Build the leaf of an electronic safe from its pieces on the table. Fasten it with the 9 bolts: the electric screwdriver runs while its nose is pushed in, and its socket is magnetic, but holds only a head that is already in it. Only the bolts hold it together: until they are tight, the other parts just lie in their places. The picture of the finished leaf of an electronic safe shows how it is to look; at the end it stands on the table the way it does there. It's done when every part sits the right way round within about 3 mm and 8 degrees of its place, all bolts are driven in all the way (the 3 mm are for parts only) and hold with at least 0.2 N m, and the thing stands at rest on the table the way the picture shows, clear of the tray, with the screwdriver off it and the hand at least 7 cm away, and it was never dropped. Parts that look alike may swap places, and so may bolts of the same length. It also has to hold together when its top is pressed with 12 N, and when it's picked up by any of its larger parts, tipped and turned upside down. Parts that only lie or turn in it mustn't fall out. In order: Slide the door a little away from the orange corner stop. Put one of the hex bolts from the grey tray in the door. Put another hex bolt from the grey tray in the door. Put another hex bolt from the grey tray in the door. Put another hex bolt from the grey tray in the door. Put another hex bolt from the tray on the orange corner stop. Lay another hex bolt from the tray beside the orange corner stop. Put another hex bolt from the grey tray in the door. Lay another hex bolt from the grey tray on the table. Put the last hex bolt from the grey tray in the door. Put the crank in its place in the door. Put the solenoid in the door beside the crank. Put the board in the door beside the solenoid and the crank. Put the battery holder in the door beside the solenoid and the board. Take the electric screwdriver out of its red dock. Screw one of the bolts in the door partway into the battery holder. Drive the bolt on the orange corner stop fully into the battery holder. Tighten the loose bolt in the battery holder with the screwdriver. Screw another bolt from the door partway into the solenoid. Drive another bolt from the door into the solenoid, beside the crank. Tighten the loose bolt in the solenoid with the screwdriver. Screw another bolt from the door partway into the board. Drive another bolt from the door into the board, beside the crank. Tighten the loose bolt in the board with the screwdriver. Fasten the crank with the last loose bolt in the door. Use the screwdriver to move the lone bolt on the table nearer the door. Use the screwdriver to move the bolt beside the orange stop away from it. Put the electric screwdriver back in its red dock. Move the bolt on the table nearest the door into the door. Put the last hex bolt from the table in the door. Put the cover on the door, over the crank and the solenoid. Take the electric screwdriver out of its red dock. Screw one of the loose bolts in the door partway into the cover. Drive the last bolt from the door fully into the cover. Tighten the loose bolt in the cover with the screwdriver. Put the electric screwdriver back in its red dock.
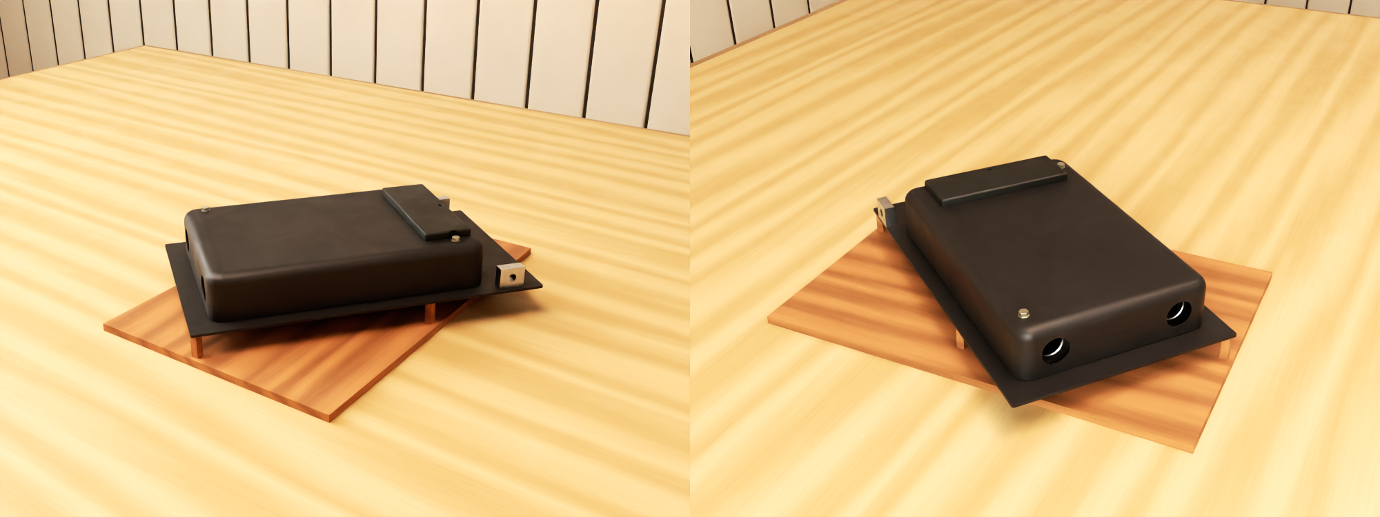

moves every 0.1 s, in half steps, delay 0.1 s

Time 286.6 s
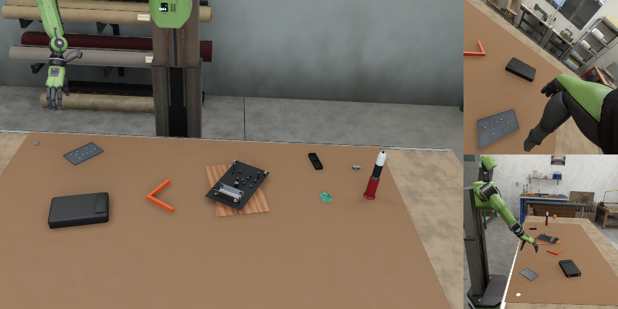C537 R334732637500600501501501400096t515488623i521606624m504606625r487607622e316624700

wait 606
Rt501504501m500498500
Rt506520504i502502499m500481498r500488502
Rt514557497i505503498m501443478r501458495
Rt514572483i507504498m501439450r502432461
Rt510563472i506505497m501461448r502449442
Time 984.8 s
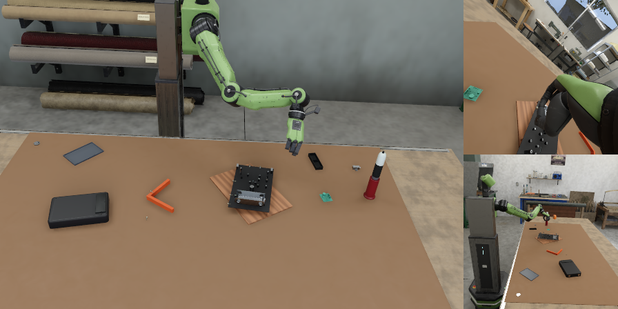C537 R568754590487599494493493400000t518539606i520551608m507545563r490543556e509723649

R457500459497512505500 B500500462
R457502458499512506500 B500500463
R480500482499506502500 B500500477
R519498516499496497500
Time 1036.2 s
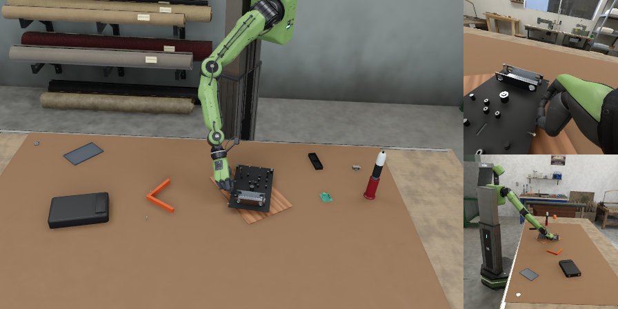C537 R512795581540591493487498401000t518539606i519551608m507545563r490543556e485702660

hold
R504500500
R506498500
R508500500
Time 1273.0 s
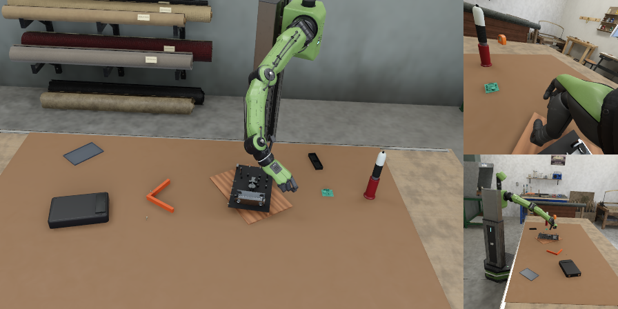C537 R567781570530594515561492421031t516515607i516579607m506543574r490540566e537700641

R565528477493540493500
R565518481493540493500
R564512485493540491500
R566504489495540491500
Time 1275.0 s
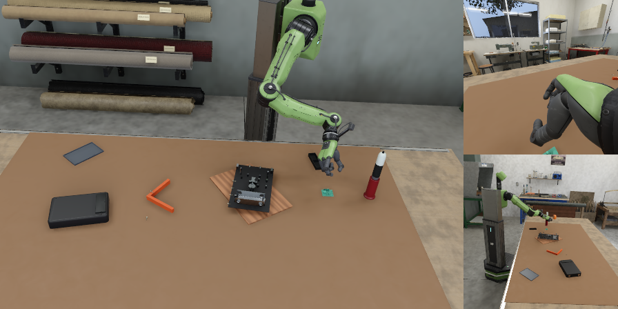C537 R613765578536577448431484430031t516515607i516579607m506543574r490540566e546719646

R488474533501538492500
R484482530503538494500
R481492526507540495500
R484508520510538497500
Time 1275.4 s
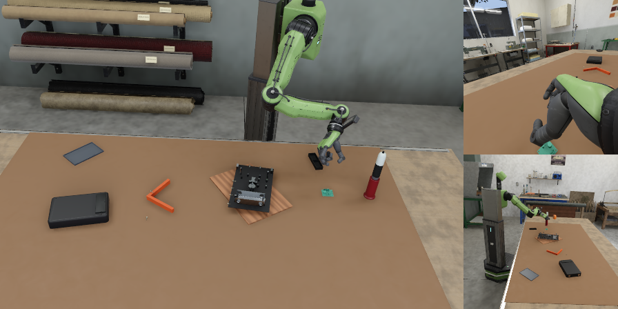C537 R609759585523576440412491454031t516515607i516579607m506543574r490540566e552726648

R488524515516536500500
R491544509522534503500
R495560506526530503500
R501576508530524503500
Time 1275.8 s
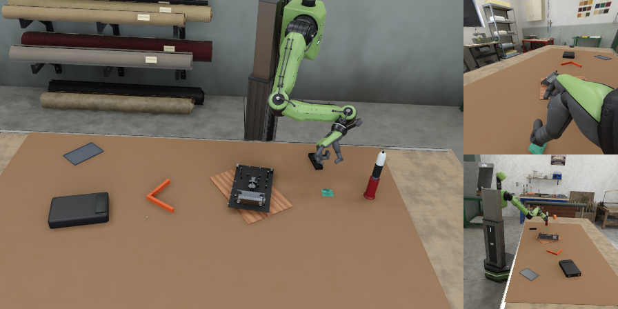C537 R607764588511582444403495474031t516515607i516579607m506543574r490540566e560732650

R509584513532520504500
R514580518532516504500
R518566520528512503500
R516550520522508503500
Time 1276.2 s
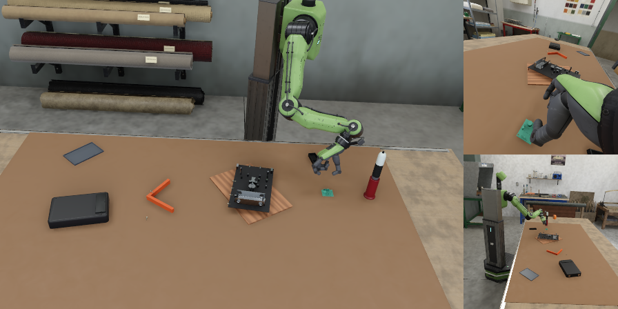C537 R607781591501593463401497488031t516515607i516579607m506543574r490540566e573739653

R516538520516506502500
R511524513510504501500
hold
R502502502502500500500
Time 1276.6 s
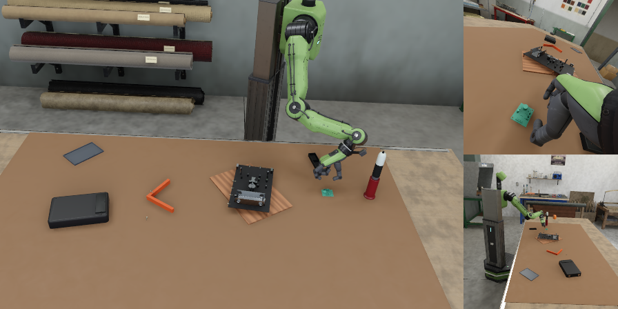C537 R610790595499597475400497493031t516515607i516579607m506543574r490540566e581741655

hold
hold
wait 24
R500500498
R501504488502502500500
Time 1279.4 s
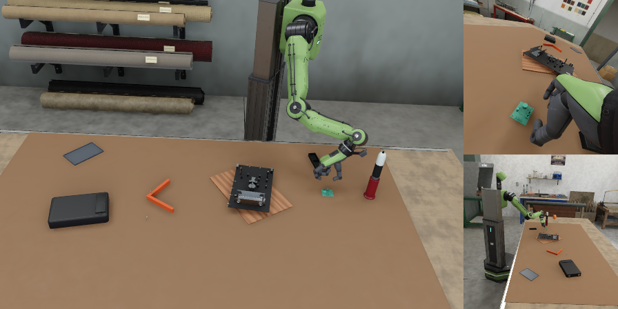C537 R610790595499597476400497493031t516515607i516579607m506543574r490540566e581741656

R505510476506506499500
R508516469508508497500
R508520469510510497500
R503524478504508496500
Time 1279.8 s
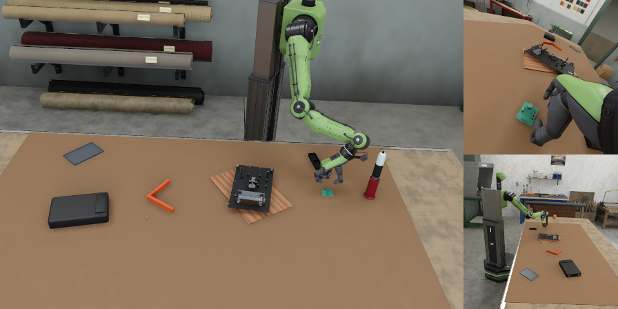C537 R611792591499598480400498496031t516515607i516579607m506543574r490540566e586739654

R501524490498504496500
R498524498494500495500
R498520500494500497500
R500514502496500498500
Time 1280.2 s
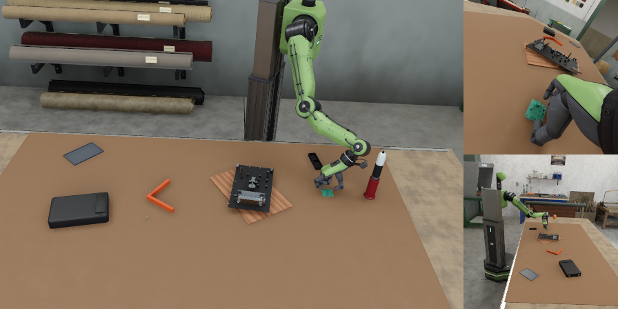C537 R611797588501598481400501500031t516515607i516579607m506543574r490540566e590738653

hold
R500500500498500500500
hold
hold
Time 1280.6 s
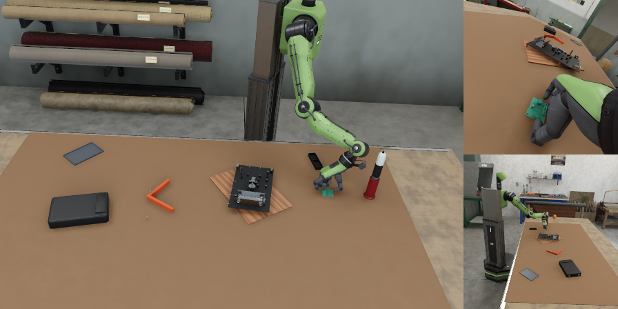C537 R611799588502598479400502500031t516515607i516579607m506543574r490540566e590739653

hold
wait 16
R500504500
R500508500502500500500
R502510500
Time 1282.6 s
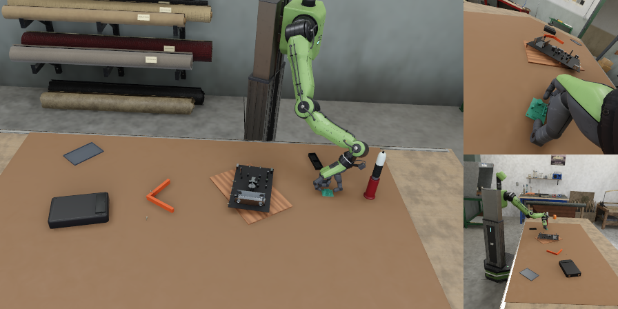C537 R611800588502598479400502500031t516515607i516579607m506543574r490540566e590738653

R502508500502500500500
R500504502502500500500
hold
hold
R500500500
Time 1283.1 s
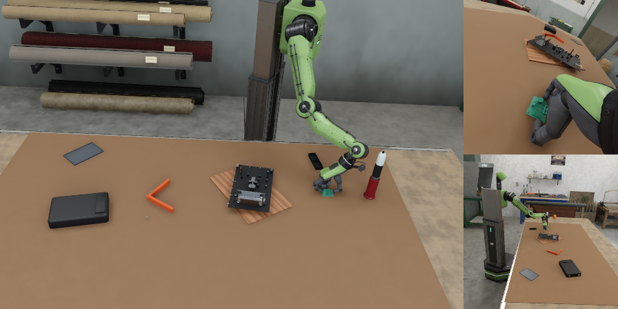C537 R611801588502598481400502500030t516516607i516579607m506543574r490540566e591738653

hold
hold
R500502500
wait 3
Rt500499500
Ri500499500
Rt500503500i500496500r500500499
Rt501507499i501492499m500500497r500500497
R498502500t501510498i501490498
R498502500t501500500i500500501m500500501r500500501
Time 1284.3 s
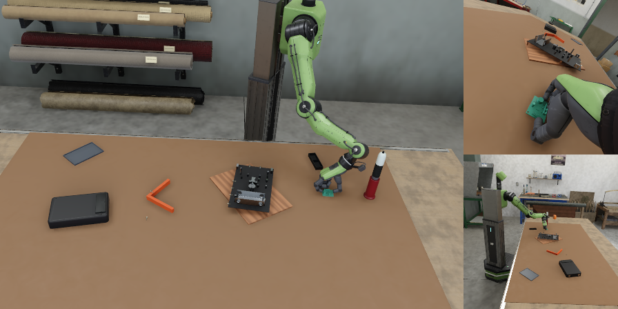C537 R612801588502598481400502500025t516519607i516574607m506543572r490540564e591738653

R498502500i500501501
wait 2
Rt500501500i500499500
Rt500505499i501496499m500500498r500501499
R498504500t500508498i501493498m500500497r500500497
Ri501492498m500500497
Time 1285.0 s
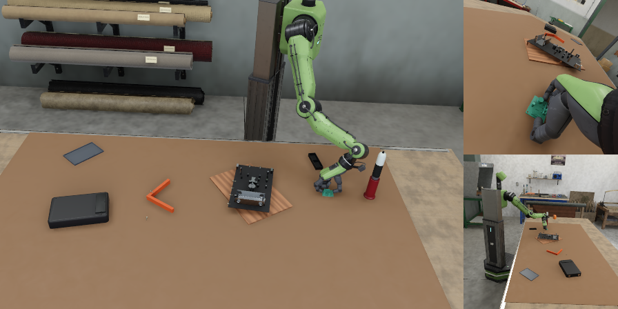C537 R611801588502598481400502500025t517519607i517574607m506543573r490540565e591738653

Rm500500497r500500497
Rm500500497r500500497
Ri501493498m500500497
Rm500500497r500501497
